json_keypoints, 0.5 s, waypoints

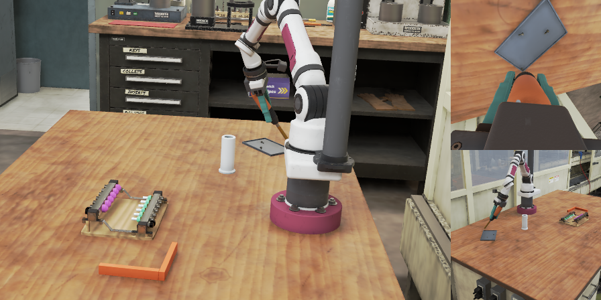R 88 -496 122, -32 -25 -91, -13 -94 30, 32. Camera 150 1472 652, 3 -95 -31, -100 -5 5
{"arm": {"points": [127.0, -466.0, 231.9, 91.6, -471.0, 114.4, 84.7, -520.4, 130.2]}}

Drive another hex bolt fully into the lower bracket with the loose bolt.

{"arm": {"points": [189.7, -450.3, 188.3, 120.0, -481.1, 95.0, 119.6, -499.2, 103.4]}}
